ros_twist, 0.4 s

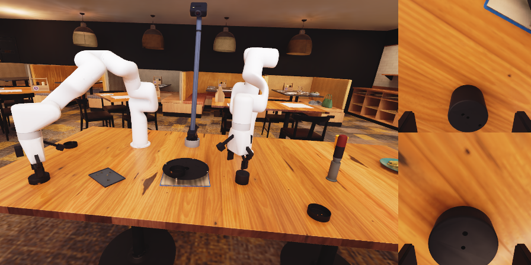R 541 -595 48, 0 0 -100, 64 77 0, 89. L 444 243 113, 0 0 -100, -85 -53 0, 89. Camera 1243 126 488, -95 -6 -30, -8 100 4

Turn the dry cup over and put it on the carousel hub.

right_twist: {linear: {x: 0.000, y: 0.000, z: 0.000}, angular: {x: 0.00, y: 0.00, z: 0.00}}
right_gripper: {position: 0.089}
left_twist: {linear: {x: -0.061, y: 0.076, z: -0.081}, angular: {x: -0.01, y: 0.00, z: 0.38}}
left_gripper: {position: 0.089}
